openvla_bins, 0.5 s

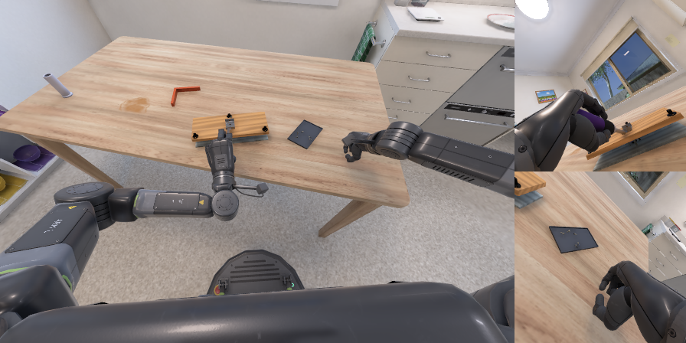R 323 -57 629, -1 53 85, 7 -84 53, 1, tips 17 36 106, 18 59 108, 7 44 74, -10 40 66, -21 39 60. L -95 -96 567, -8 -47 88, 13 87 48, 21, tips 16 -25 124, 24 -58 125, 6 -64 125, -11 -42 57, -22 -42 51. Base. Head -3 53. Camera 558, 0 -53 -85

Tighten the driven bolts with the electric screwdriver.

128 128 128 128 128 128 2 128 128 128 128 128 128 128 128 128 128 128 128 128 128 128 128 119 134 128 128 128 15 128 128 128 128 128 128 128 128 128 128 128 128 128 128 128 128 128 128 128 128
